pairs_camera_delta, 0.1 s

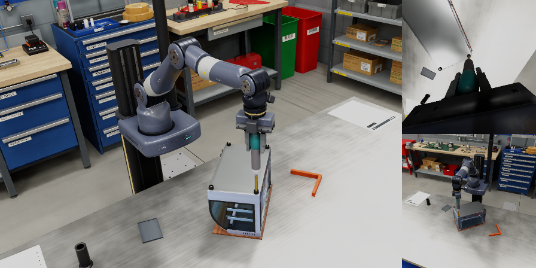R 172 43 1327, 8 86 50, 92 13 -36, 35. Base. Camera 1088, -9 -86 -50

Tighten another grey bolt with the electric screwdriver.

position x=+2 y=+4 z=+3 rotation rx=+0.0 ry=+0.5 rz=-0.5 grip=-34 | base forward=+0 left=+0 turn_left=+0.0
